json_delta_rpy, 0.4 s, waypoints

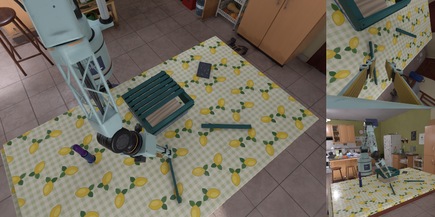R 880 30 187, 22 45 -87, 56 67 49, 40. Base. Camera 1074 -116 1050, -40 29 -87, 58 82 0

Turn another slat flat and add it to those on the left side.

{"arm": {"position": {"x": 30.6, "y": -25.6, "z": -122.5}, "rotation": {"roll": 6.6, "pitch": -12.1, "yaw": 11.6}}}
